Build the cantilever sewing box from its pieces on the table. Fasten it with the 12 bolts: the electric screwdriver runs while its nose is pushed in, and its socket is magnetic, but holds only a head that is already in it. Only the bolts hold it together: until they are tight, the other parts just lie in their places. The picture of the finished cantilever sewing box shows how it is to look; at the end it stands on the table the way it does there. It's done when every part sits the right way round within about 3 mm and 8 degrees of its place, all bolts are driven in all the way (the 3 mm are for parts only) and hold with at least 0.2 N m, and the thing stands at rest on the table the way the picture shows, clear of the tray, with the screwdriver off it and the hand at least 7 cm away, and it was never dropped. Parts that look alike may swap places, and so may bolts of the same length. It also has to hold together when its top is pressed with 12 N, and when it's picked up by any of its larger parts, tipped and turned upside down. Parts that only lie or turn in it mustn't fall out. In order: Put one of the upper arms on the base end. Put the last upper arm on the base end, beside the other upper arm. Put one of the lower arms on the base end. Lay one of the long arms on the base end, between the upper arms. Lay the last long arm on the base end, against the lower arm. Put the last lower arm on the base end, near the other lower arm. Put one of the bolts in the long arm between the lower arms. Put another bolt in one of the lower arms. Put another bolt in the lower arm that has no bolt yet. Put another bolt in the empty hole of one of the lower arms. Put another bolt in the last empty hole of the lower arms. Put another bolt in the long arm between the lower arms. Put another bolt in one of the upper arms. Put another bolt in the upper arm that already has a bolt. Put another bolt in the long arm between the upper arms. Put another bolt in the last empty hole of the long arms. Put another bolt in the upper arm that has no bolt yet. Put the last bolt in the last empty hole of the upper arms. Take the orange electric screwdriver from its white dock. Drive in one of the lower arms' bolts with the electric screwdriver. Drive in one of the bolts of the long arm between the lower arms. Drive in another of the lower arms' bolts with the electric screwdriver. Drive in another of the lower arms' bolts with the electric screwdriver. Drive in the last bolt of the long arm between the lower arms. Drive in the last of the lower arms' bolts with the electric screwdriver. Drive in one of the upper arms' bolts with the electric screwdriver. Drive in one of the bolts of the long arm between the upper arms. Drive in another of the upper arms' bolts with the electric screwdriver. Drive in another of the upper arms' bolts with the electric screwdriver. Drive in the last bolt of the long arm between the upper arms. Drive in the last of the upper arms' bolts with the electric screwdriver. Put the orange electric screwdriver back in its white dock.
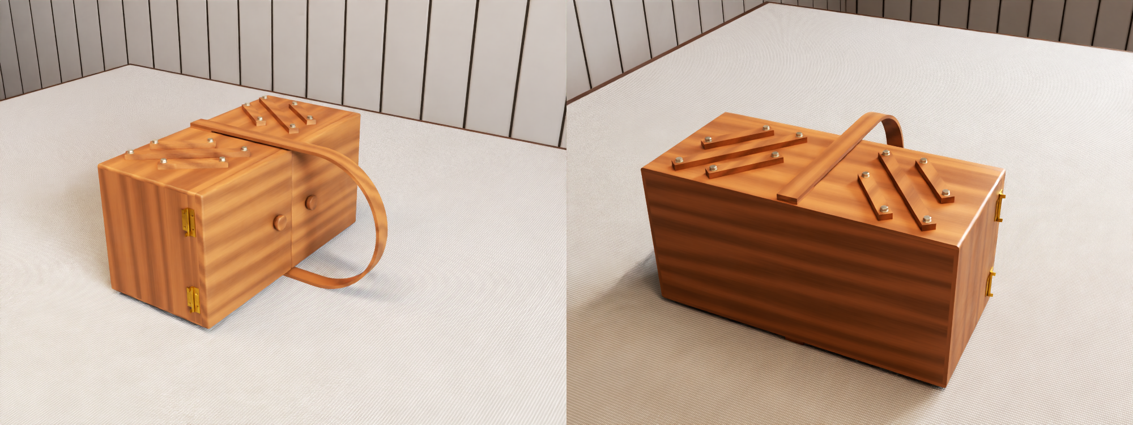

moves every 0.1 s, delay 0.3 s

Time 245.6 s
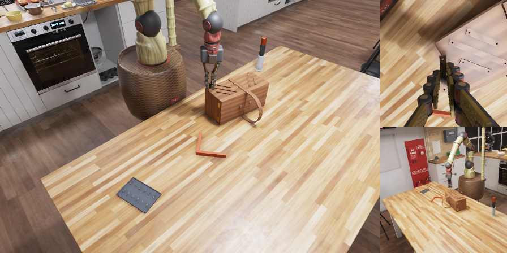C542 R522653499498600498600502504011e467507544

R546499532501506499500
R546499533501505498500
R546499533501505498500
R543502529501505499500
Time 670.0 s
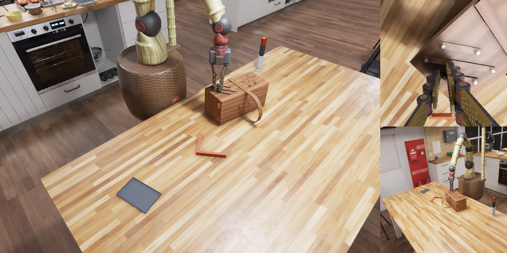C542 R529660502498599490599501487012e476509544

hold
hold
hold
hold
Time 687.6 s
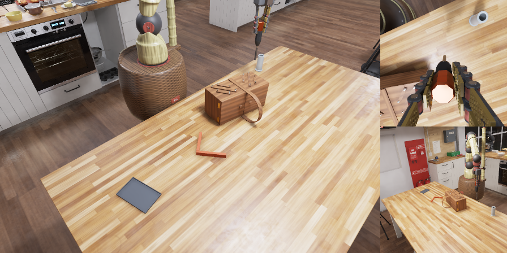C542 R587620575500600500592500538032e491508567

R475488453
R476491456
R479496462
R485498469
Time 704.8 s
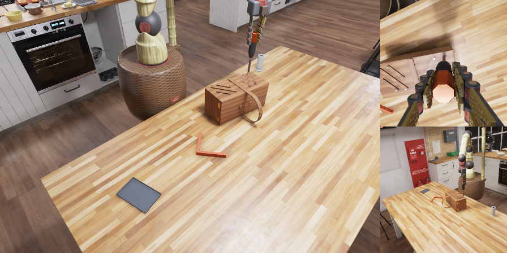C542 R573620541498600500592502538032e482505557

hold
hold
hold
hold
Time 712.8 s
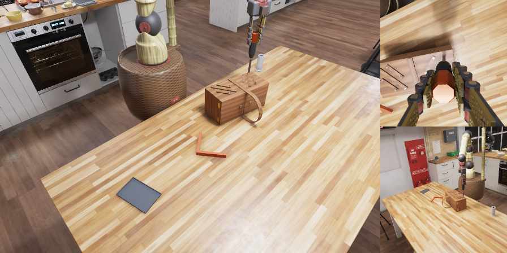C542 R573620541499600499592502538032e482505557

hold
hold
hold
hold
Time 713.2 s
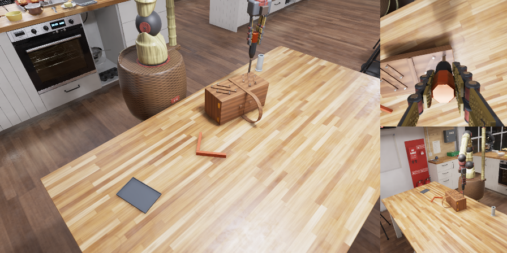C542 R573620541499600499592502538032e482505557

hold
hold
hold
hold
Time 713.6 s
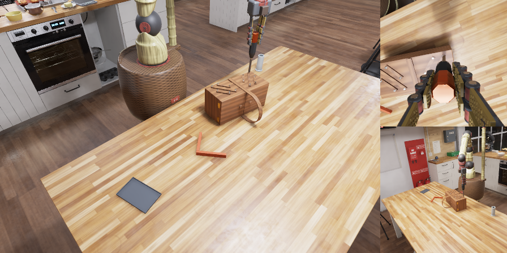C542 R574620541499600499592501538032e482505557

hold
hold
hold
hold
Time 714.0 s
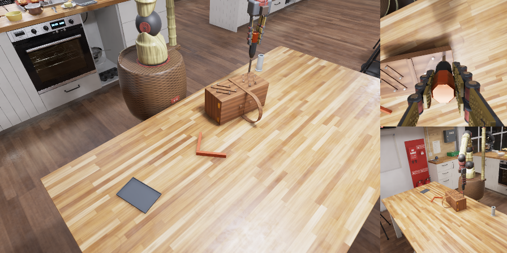C542 R574620541499600500592501538032e482505557

hold
hold
hold
hold
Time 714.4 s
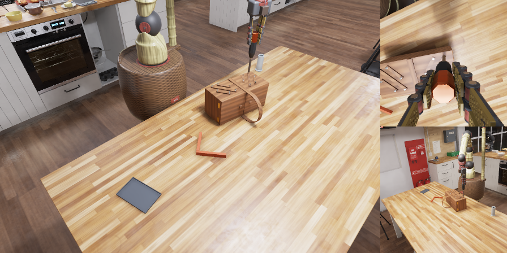C542 R574620541499600500592501538032e482505557

hold
hold
hold
hold
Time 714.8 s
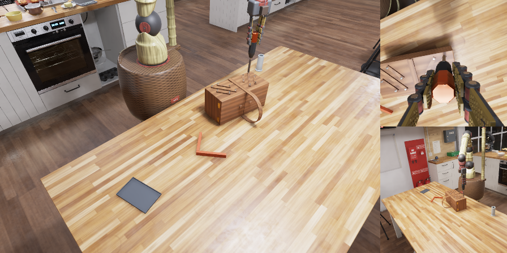C542 R573620541499600500592501538032e482505557

hold
hold
hold
hold
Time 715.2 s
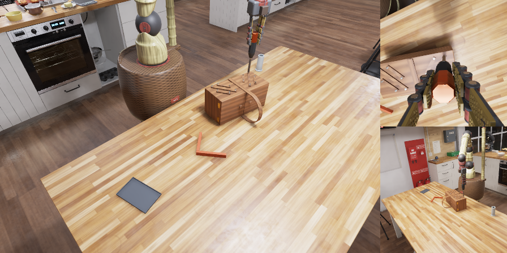C542 R573620541498600500592501538032e482505557

R497502501
hold
hold
hold
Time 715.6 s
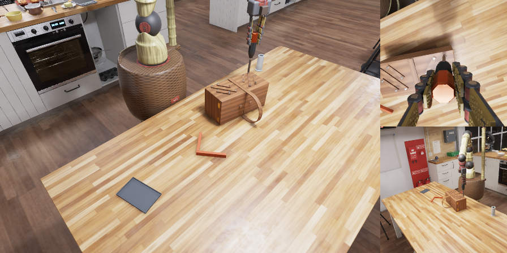C542 R573620541498600500592502538032e482505557

hold
hold
hold
hold
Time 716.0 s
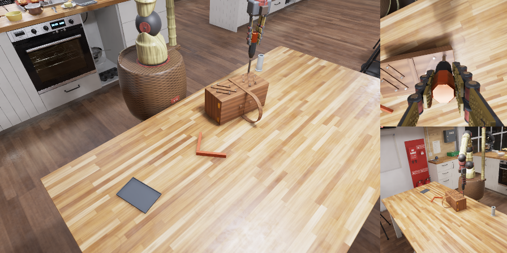C542 R573620541498600499592502538032e482505557

hold
hold
hold
hold
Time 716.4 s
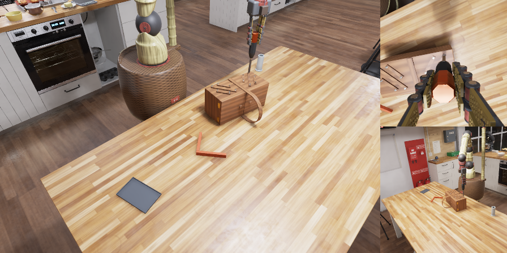C542 R573620541499600500592501538032e482505557

hold
hold
hold
hold
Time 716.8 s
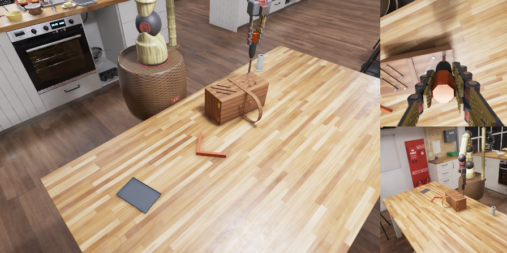C542 R573620541499600499592501538032e481505557

hold
hold
hold
hold
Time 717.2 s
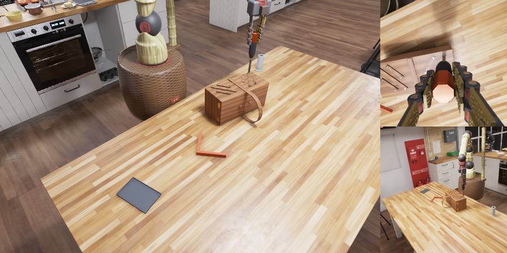C542 R573620541499600499592501538032e481505557

hold
R496503501
hold
hold
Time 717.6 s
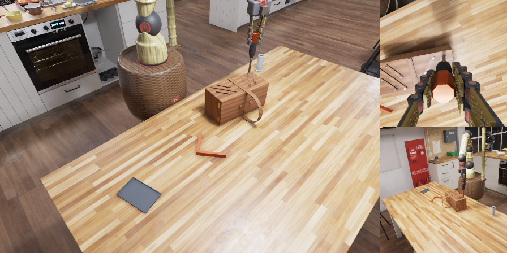C542 R573620541499600499592501538032e481505557

R496502500
R496503500
hold
hold
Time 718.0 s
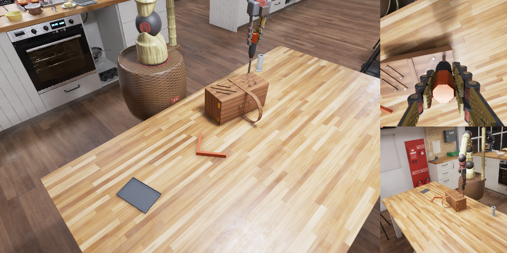C542 R573621541499600499592501538032e482505557

hold
R496503501
hold
hold
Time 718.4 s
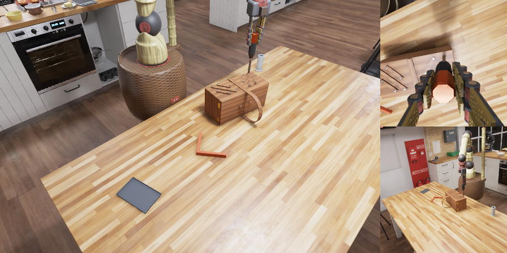C542 R573621541499600499592501538032e481505557

hold
R496503500
hold
hold
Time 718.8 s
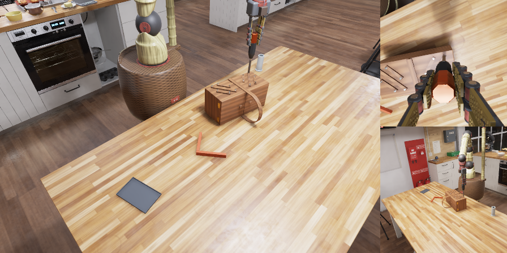C542 R573621541500600499592501538032e481505557

R496503501
hold
hold
hold
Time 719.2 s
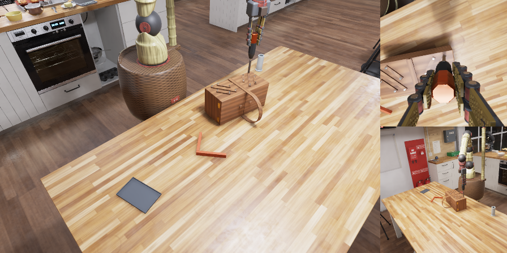C542 R573621541500600499592500538032e481505557

R496503500
hold
hold
hold
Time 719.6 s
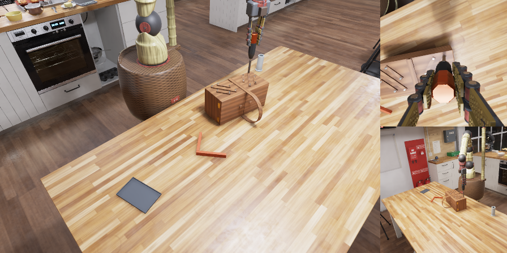C542 R573621541500600499592500538032e481505557

hold
R496503501
hold
R496503500
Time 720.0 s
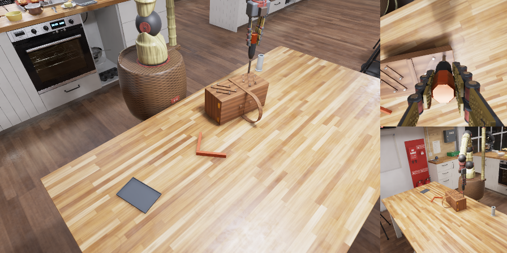C542 R573622541500600499592500538032e481505557

hold
hold
R496504500
hold
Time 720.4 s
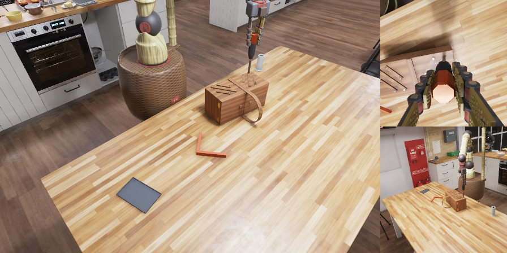C542 R573622541500600499592500539032e481505557

R496503501
hold
hold
hold
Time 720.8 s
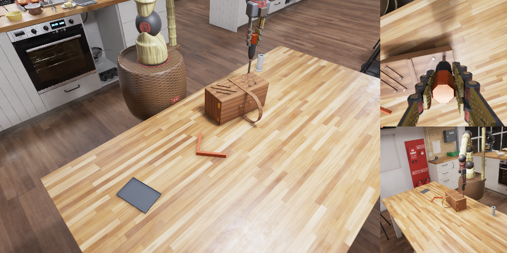C542 R573622541500600499592500538032e481505557

hold
hold
R496504500
hold
R496503500
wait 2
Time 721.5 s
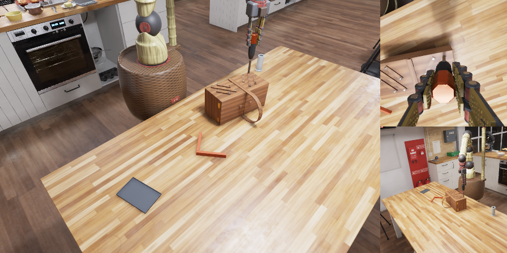C542 R573622541500600499592500538032e481505557

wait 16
R496504501
hold
hold
hold
hold
hold
hold
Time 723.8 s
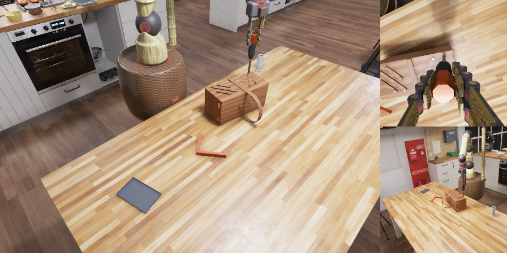C542 R573622541500600499592500538032e481505557

hold
hold
hold
hold
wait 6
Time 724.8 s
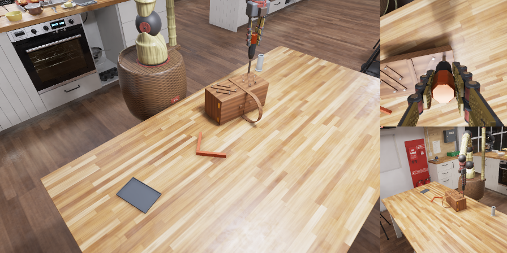C542 R573622541500600499592500538032e481505557

hold
hold
hold
hold
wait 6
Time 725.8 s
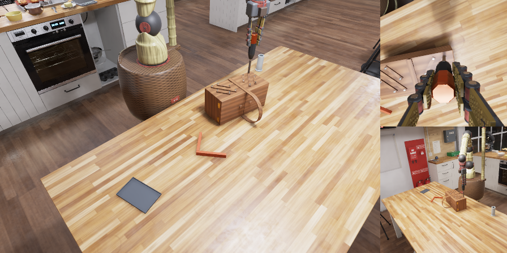C542 R573622541500600499592500538032e481505557

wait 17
R496503500
R496502500
R496499500
R496495500
R496492499
R497488497
R502484492
R510485485
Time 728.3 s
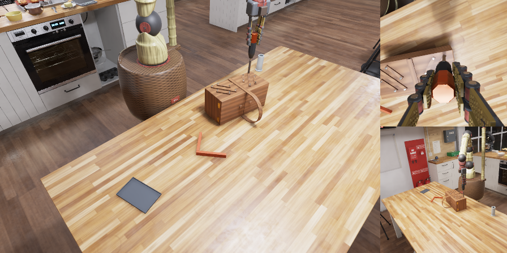C542 R573621541500600500592500538032e480504557

R515491481
R515497480
R511501484500500499500
R505502491
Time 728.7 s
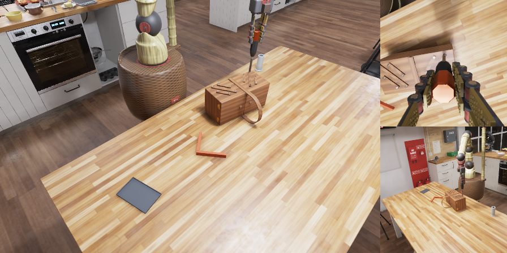C542 R575617537498600500592502538032e482505556

R500500496
hold
hold
hold
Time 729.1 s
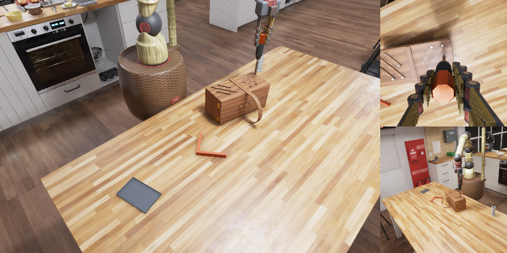C542 R580618531499600500592501538032e487506553

hold
hold
hold
hold
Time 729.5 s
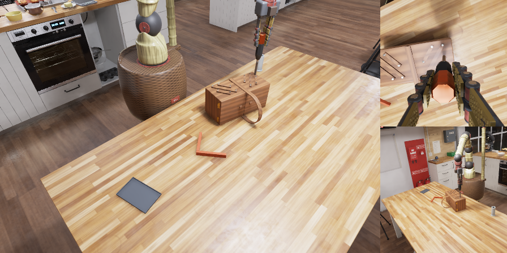C542 R580618531499600500592501538032e487506553

hold
hold
hold
hold
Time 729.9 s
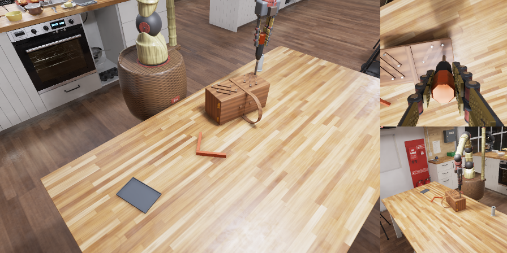C542 R580618531499600500592501538032e487506553

hold
hold
hold
hold
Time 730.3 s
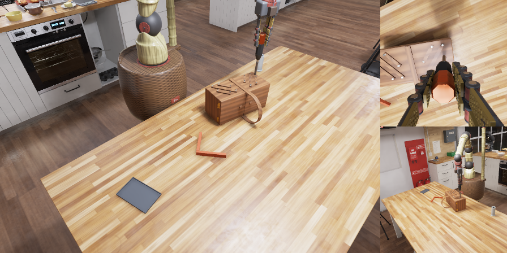C542 R580618531499600500592501538032e487507553

R499497500
R499496499
R500495498
R501495496
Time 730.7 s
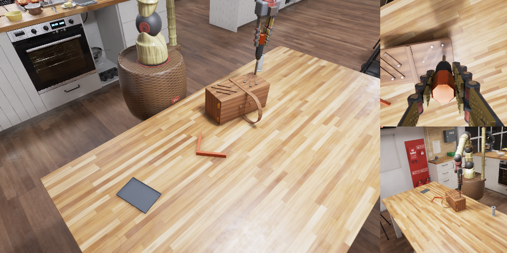C542 R580618531499600500592501538032e487506553

R501495496
R501495497
R500495498
hold
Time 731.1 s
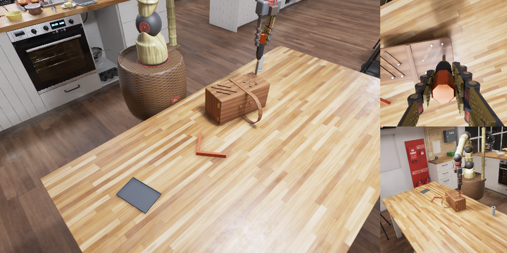C542 R580617530499600500592501538032e487507553

hold
hold
hold
hold
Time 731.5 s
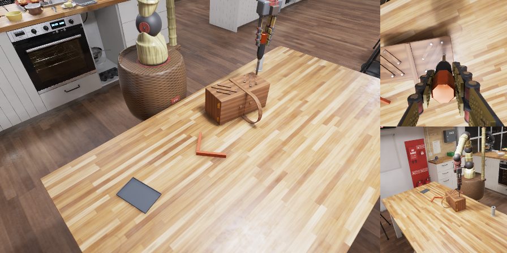C542 R581617530499600500592501538032e488507553

hold
hold
hold
hold
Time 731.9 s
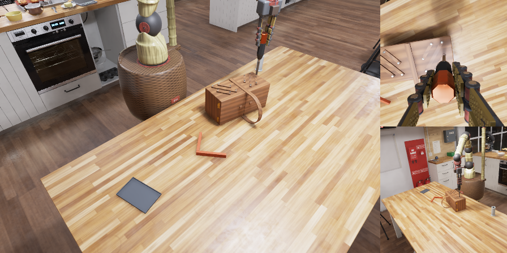C542 R581617530499600500592501538032e488507553

hold
hold
R498499500
R498500500
